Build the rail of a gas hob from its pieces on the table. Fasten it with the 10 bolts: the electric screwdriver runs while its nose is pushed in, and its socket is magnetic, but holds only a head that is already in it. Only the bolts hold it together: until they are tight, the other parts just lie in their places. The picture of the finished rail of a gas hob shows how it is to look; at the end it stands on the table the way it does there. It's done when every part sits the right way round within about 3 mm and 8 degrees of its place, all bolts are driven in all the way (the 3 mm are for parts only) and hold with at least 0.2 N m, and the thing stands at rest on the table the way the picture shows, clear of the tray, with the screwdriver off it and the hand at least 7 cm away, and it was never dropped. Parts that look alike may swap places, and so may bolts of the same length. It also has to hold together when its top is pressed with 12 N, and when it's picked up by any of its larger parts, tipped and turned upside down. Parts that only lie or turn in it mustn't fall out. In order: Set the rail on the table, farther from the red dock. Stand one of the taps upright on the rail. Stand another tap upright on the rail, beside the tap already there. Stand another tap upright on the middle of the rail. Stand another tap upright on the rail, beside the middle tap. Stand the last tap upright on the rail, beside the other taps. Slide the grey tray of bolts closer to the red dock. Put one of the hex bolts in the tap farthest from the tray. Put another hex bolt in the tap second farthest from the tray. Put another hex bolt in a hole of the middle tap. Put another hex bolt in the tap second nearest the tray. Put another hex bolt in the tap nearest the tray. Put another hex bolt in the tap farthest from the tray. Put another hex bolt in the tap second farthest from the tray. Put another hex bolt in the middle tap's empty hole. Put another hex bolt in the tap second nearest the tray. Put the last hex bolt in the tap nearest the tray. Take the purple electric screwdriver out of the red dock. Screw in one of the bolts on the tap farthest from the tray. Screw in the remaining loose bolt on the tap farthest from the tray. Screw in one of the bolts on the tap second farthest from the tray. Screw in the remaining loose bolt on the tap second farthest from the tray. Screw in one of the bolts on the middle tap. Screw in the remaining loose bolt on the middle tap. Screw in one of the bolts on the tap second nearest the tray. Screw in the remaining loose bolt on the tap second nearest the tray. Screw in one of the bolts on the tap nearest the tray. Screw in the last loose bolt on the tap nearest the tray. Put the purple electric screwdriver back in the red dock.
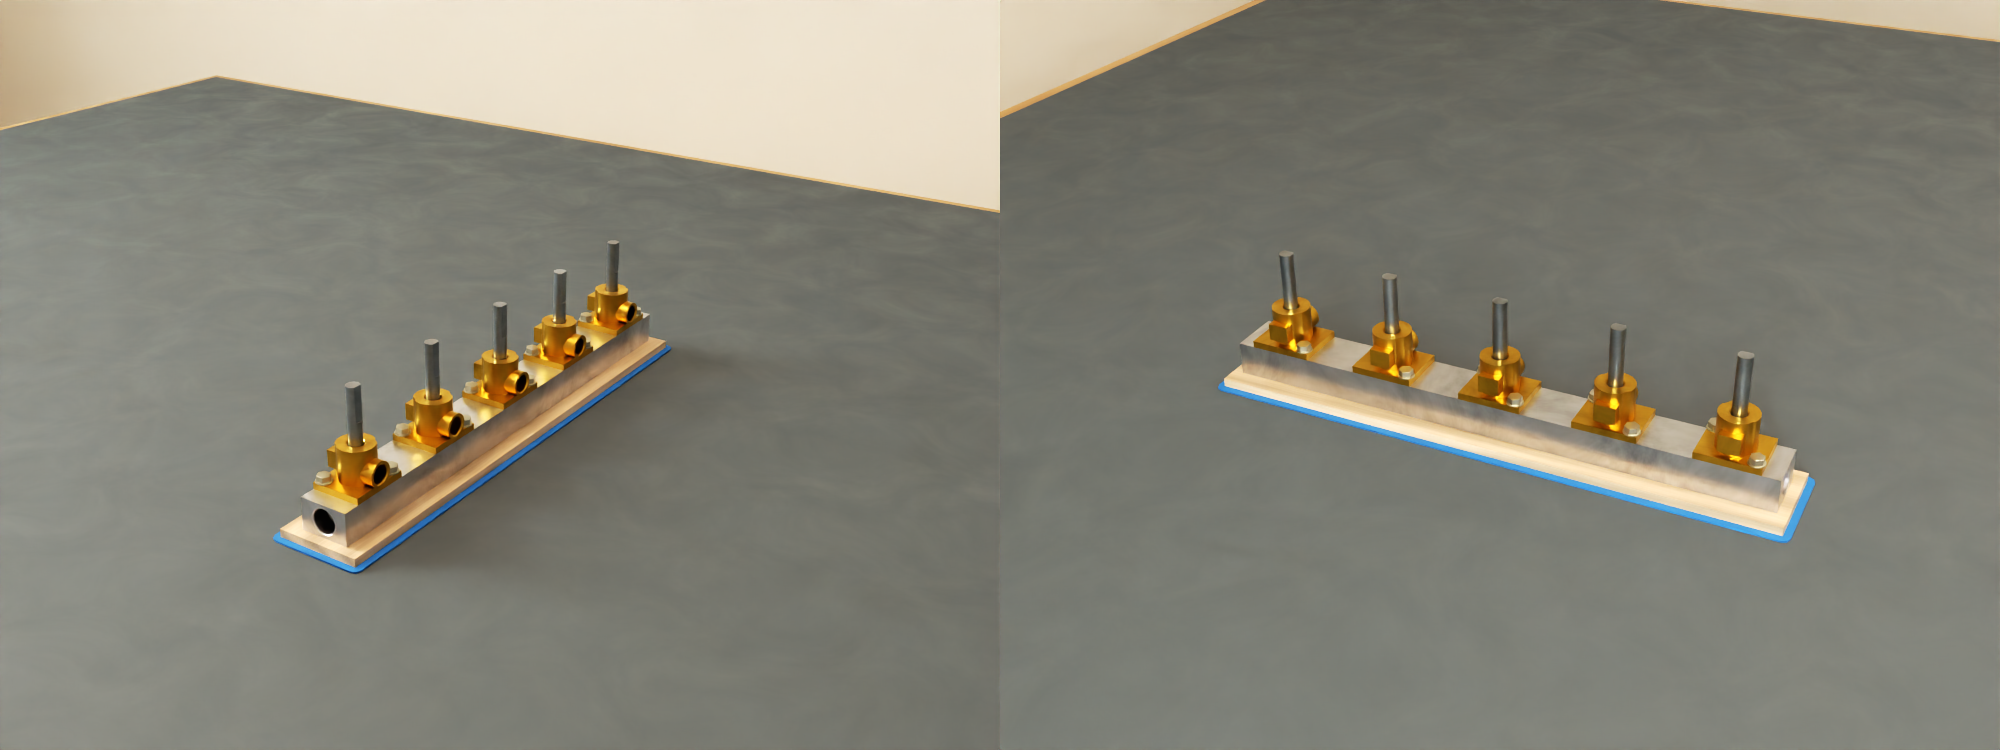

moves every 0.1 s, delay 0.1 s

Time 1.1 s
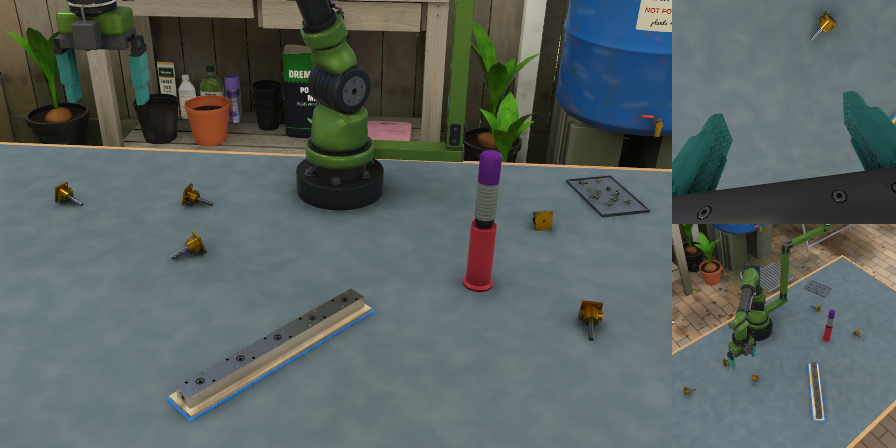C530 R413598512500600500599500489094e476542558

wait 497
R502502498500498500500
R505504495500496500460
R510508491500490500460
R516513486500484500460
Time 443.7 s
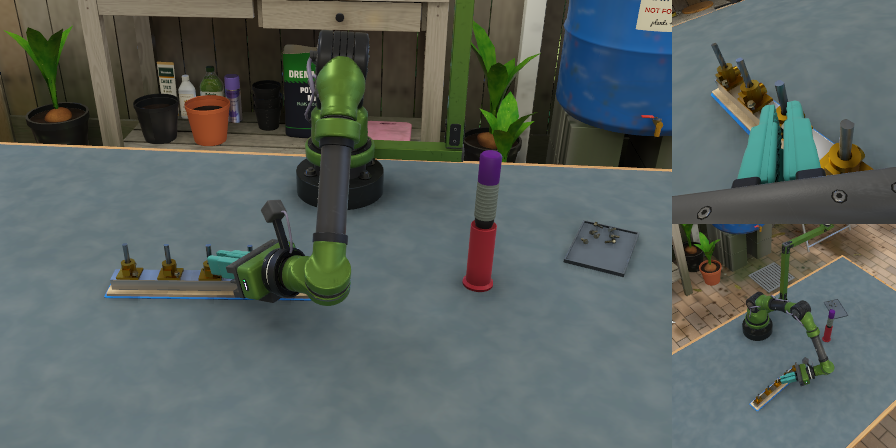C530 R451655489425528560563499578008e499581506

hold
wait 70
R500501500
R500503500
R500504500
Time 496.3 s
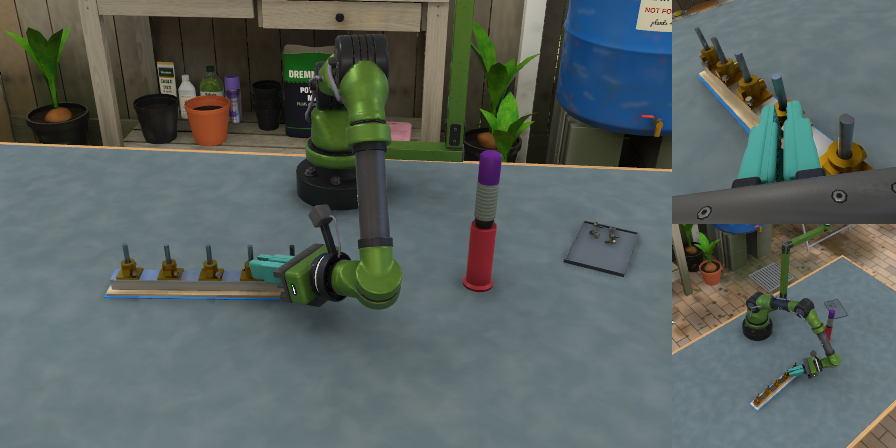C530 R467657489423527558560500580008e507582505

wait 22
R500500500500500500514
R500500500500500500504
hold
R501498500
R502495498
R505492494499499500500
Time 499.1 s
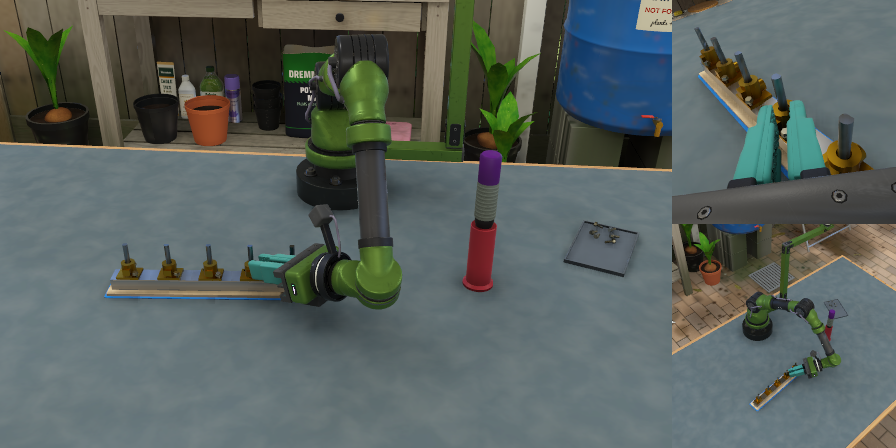C530 R467656489423527558560500580012e507582506

R509490489497498499503
R516489484495497499500
R524489480493495498500
R534490477490493497500
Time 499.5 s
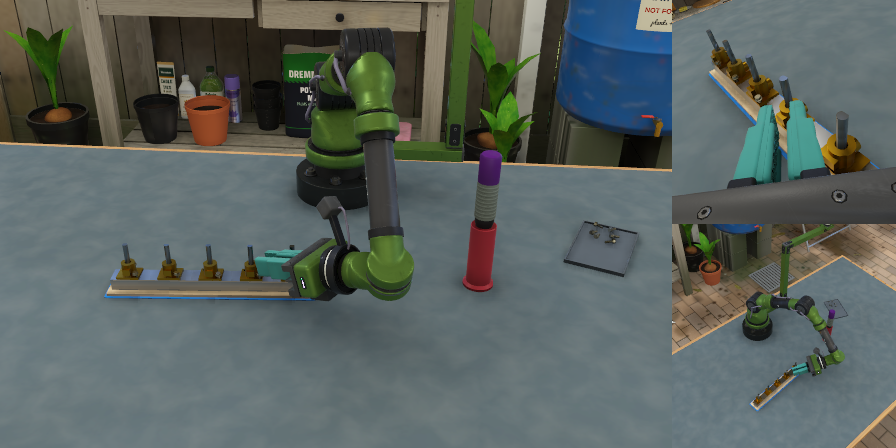C530 R471652485422530555558502582012e509580507

R541491474488492495500
R545494474487492494500
R547496476487492494500
R548497479488492493500e512496506
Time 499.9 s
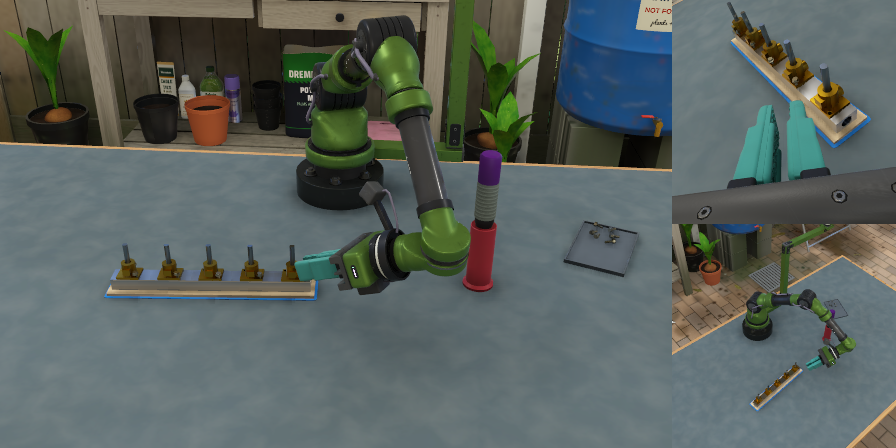C530 R488649474419543540549513586012e516577510

R550498481488492491500
R550498484489492491500
R551498487490493491500
R552498490490493490500
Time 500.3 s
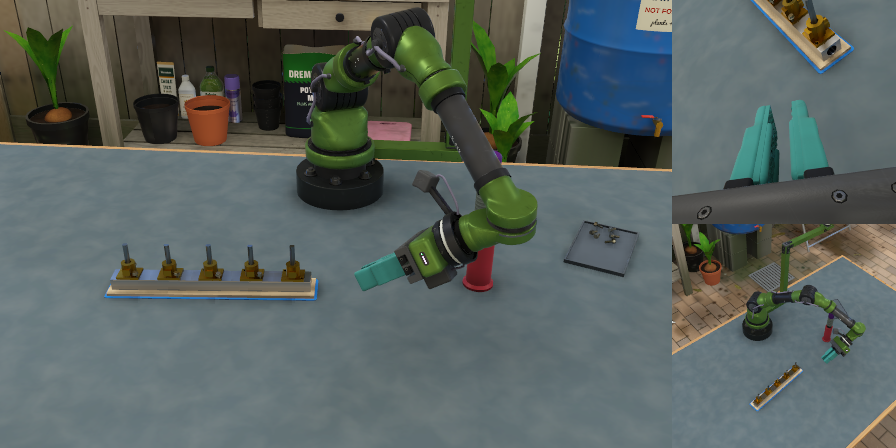C530 R509647466421558521541523588015e522575513

R554498492491494489500
R556498495493494488500e511502504
R557498498494495488500
R556499502494495488500
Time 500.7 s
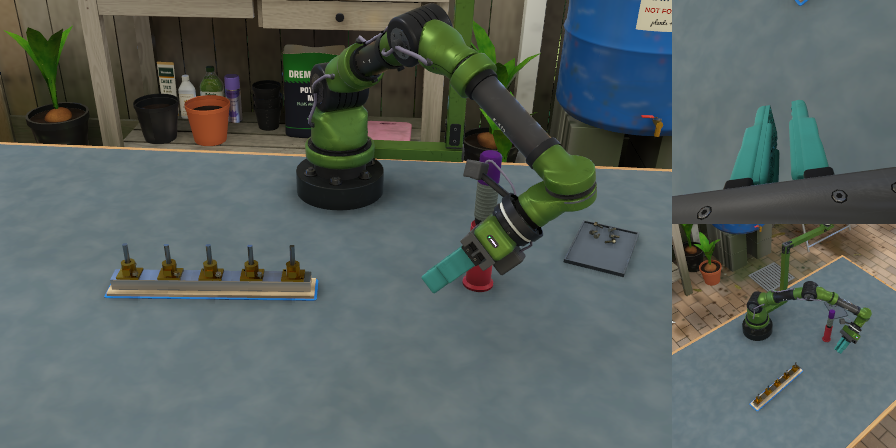C530 R533646462430572506537528589015e528575515

R555500507495495488500
R554501512496495488500
R553503516497496488500
R551503522498496487500
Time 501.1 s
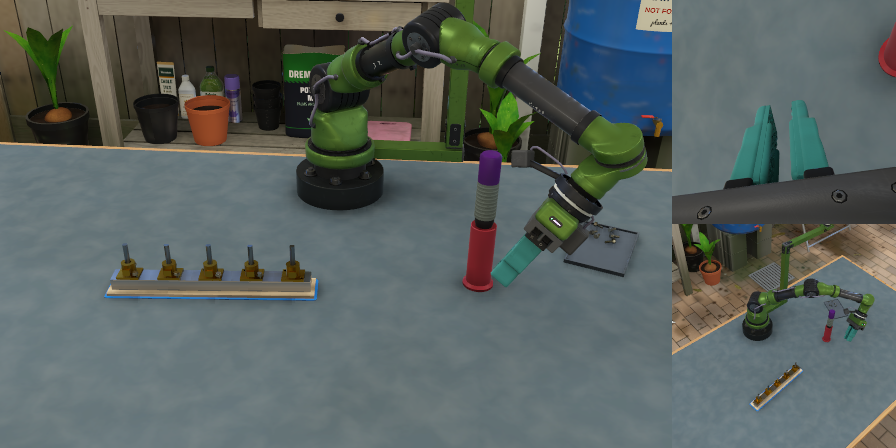C530 R557646465444583496535529589015e534576518

R549503526499496487500
R548501529500496487500e504495506
R545501532501497488500
R542503535501497488500
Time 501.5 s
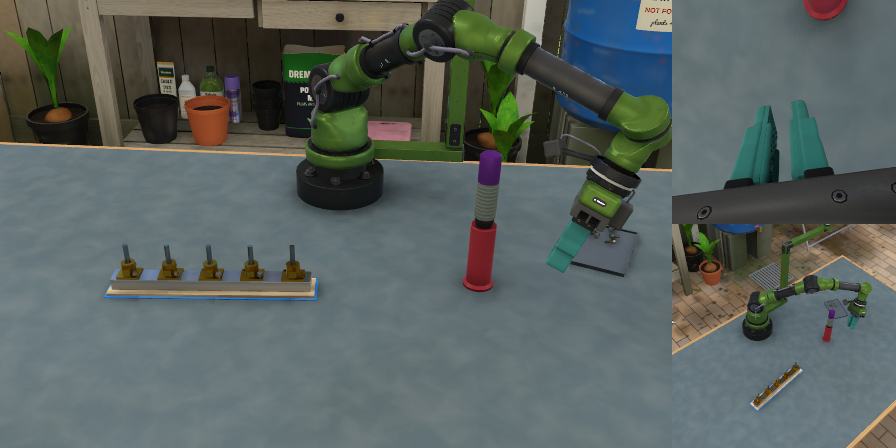C530 R578647476461592491535524591015e538575521

R539507540502497488500
R534509543503497488500
R531509545505497489500e497495501
R528509546506497489500
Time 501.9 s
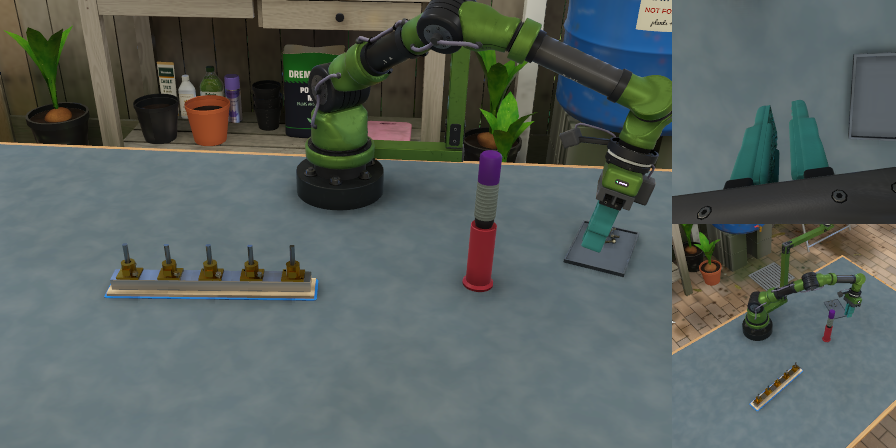C530 R595650493478597492534515593015e539572524

R526511547506497490500
R523511549506497490500
R520512550507497491500
R515512547507498492500e499503497
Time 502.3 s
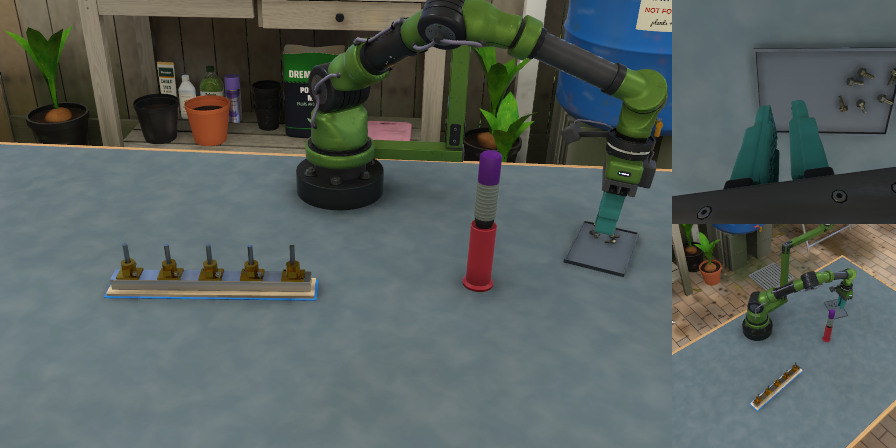C530 R606654513493600500531502595015e539571525

R511513543506498494500
R507513535505498495500
R504511528504499497500
R502508518
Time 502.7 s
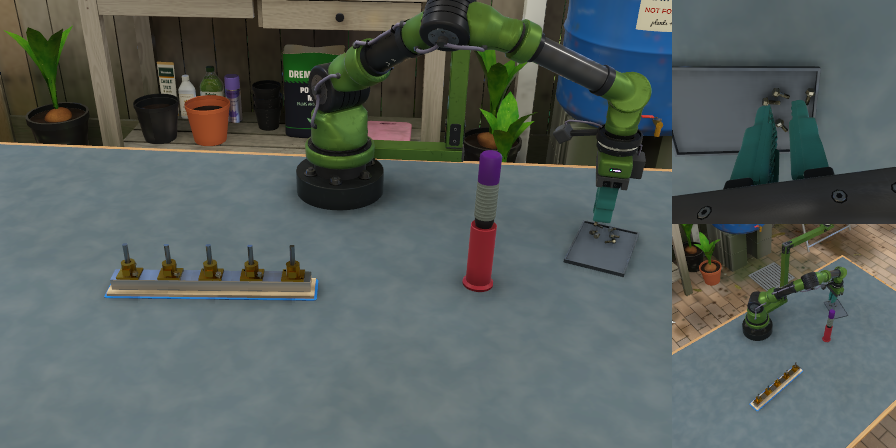C530 R612660532502600508528491596015e539572524

R501505511
R500503504
hold
hold
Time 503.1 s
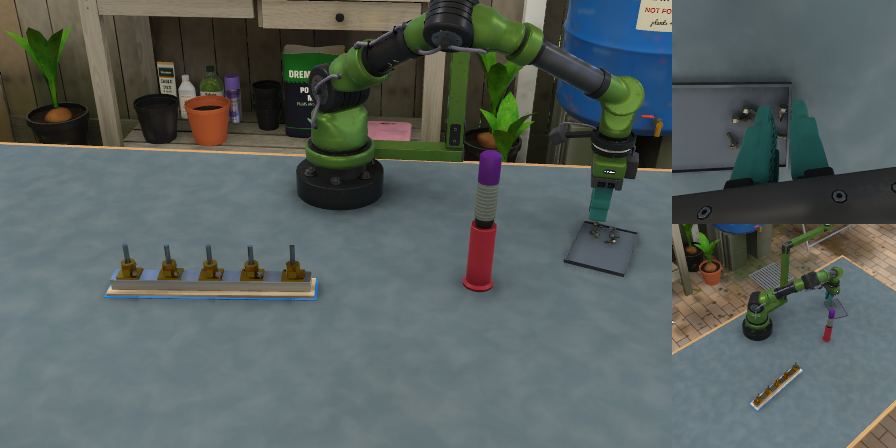C530 R612662537503599510528490596015e540572525

hold
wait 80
R500499500500498500500
R500496499500495499500
R500493498500491499497
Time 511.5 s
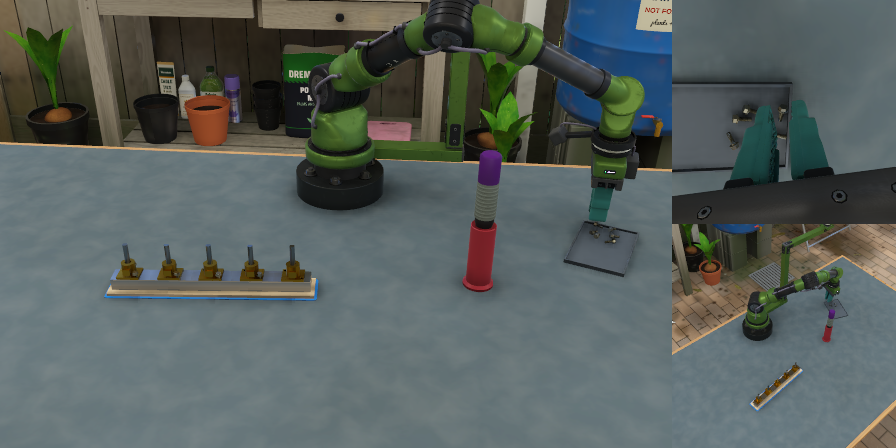C530 R612662537503599510525489596015e540573525

R499489497499485499507
R498486495498479498500
R497485492498472497500
R495487489498468497500
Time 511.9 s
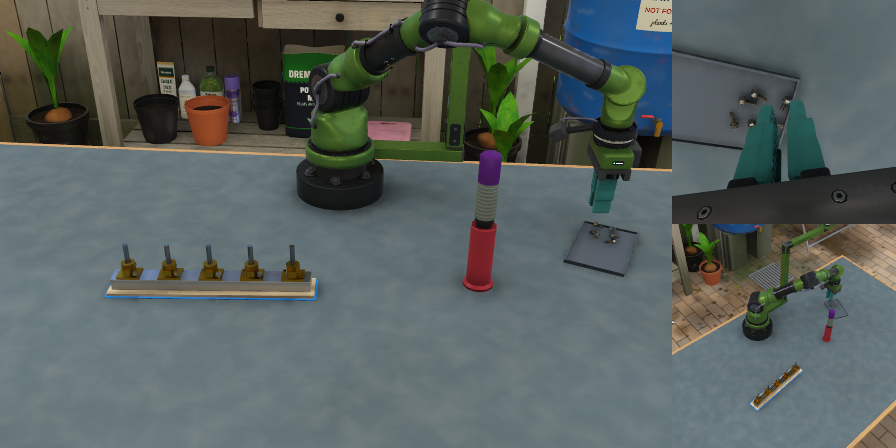C530 R612657535503600509500491600012e538571525

R493491486498466497500e489500492
R493497486498465497500
R493506487497465497500
R494513489497467497500
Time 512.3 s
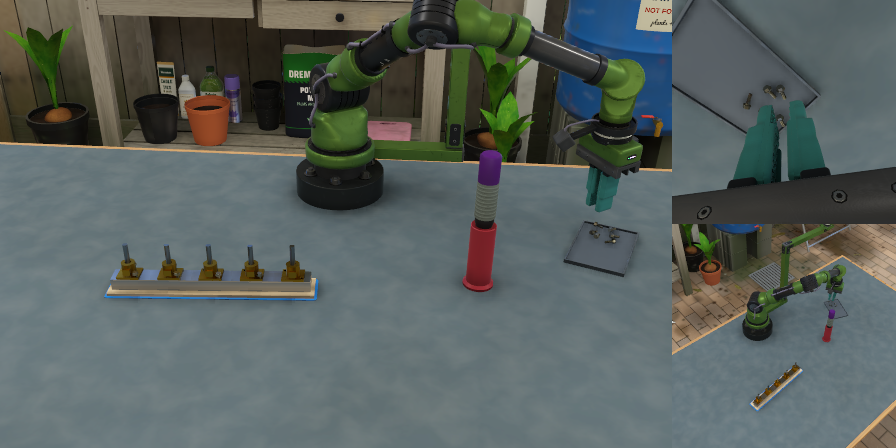C530 R609654529503600508451495587012e534571522

R496516491498471498500
R497516493498476499500
R499513495499482499500e501510493
R499509497499488500500
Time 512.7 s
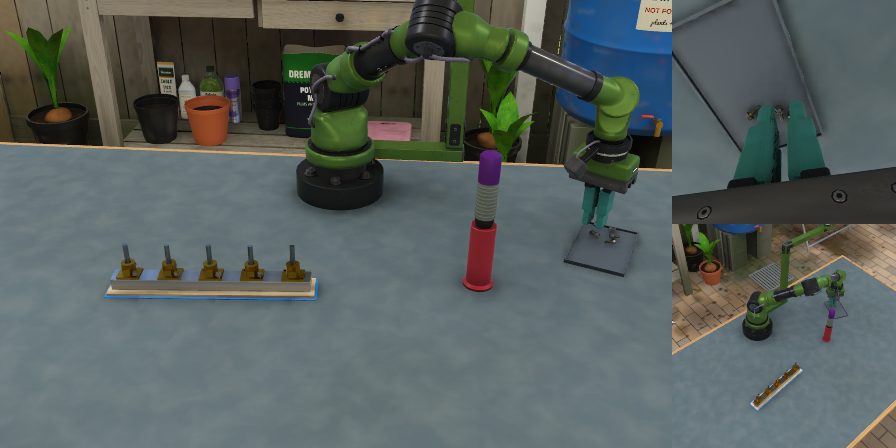C530 R607661526503600506420499560012e533574519

R500504499
hold
hold
hold
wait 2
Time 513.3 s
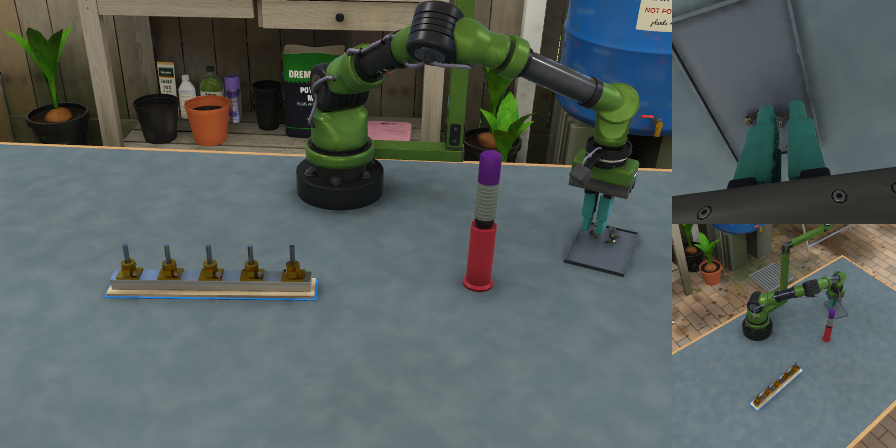C530 R607662525503600505416499555012e534576518

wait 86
R500501499500499501500
R501503498500499504500
R502506498500499506500
R502509499501498508500
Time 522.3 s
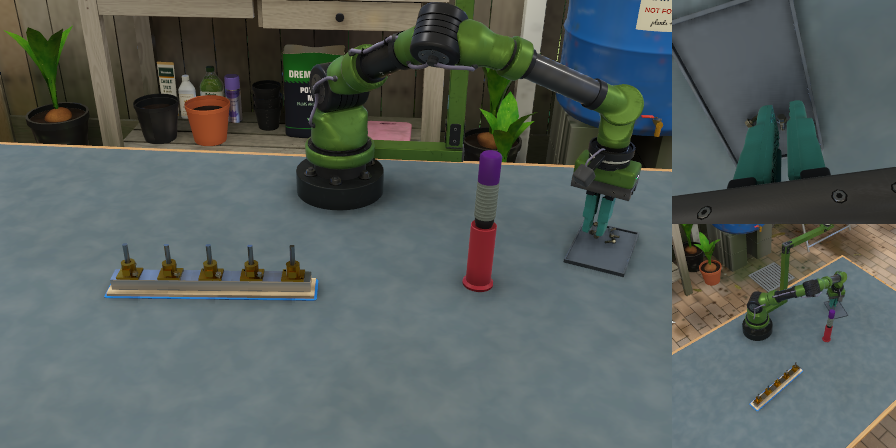C530 R607663525499600505416496554012e535576518

R502510499501499507500
R501508499
R500505499499500501500
hold
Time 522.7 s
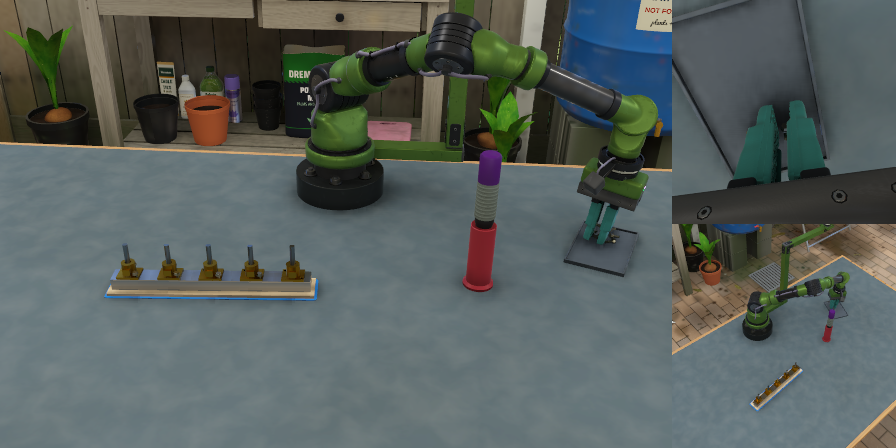C530 R608667524491599506416489553012e541580520

hold
hold
R500500500500500500488
hold
hold
